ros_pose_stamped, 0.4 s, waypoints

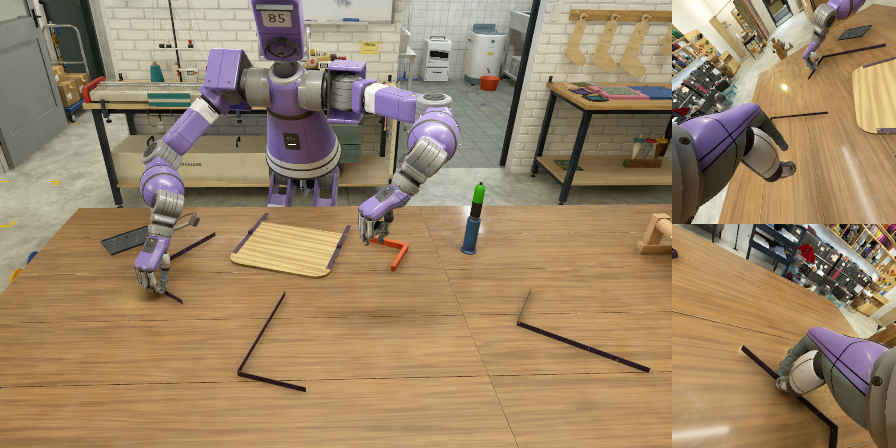R 610 -214 778, 2 8 -100, 97 -24 1, 0, tips 16 41 124, 21 54 125, 4 51 125, -12 49 121. L 579 330 976, 0 0 -100, -51 86 0, 10, tips 15 -29 124, 16 -64 126, 7 -43 74, -10 -41 66. Base. Camera 1496 387 1547, -85 -14 -50, -17 99 2
right_pose: {position: {x: 0.6100, y: -0.2142, z: 0.7783}, orientation: {x: -0.786, y: -0.617, z: -0.033, w: 0.022}}
right_gripper: {position: 0.0000}
right_thumb: {thumb_x: 0.0156, thumb_y: 0.0411, thumb_z: 0.1242}
right_index: {index_x: 0.0211, index_y: 0.0542, index_z: 0.1251}
right_middle: {middle_x: 0.0038, middle_y: 0.0514, middle_z: 0.1255}
right_ring: {ring_x: -0.0124, ring_y: 0.0491, ring_z: 0.1209}
left_pose: {position: {x: 0.5794, y: 0.3305, z: 0.9764}, orientation: {x: 0.262, y: -0.965, z: -0.001, w: 0.001}}
left_gripper: {position: 0.0101}
left_thumb: {thumb_x: 0.0151, thumb_y: -0.0286, thumb_z: 0.1242}
left_index: {index_x: 0.0155, index_y: -0.0640, index_z: 0.1258}
left_middle: {middle_x: 0.0066, middle_y: -0.0433, middle_z: 0.0740}
left_ring: {ring_x: -0.0101, ring_y: -0.0407, ring_z: 0.0661}
base: {forward: 0.0000, left: 0.0000, turn_left: 0.000}

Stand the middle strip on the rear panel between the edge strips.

right_pose: {position: {x: 0.6054, y: -0.2190, z: 0.8077}, orientation: {x: -0.759, y: -0.626, z: -0.139, w: 0.111}}
right_thumb: {thumb_x: 0.0156, thumb_y: 0.0521, thumb_z: 0.1202}
right_index: {index_x: 0.0203, index_y: 0.0483, index_z: 0.1225}
right_middle: {middle_x: 0.0041, middle_y: 0.0483, middle_z: 0.1241}
right_ring: {ring_x: -0.0123, ring_y: 0.0487, ring_z: 0.1214}
left_pose: {position: {x: 0.5793, y: 0.3302, z: 0.9766}, orientation: {x: 0.262, y: -0.965, z: -0.001, w: 0.000}}
left_gripper: {position: 0.0102}
left_thumb: {thumb_x: 0.0153, thumb_y: -0.0289, thumb_z: 0.1243}
left_index: {index_x: 0.0154, index_y: -0.0644, index_z: 0.1259}
left_middle: {middle_x: 0.0063, middle_y: -0.0433, middle_z: 0.0740}
left_ring: {ring_x: -0.0100, ring_y: -0.0407, ring_z: 0.0662}
base: {forward: -0.0001, left: 0.0000, turn_left: 0.000}
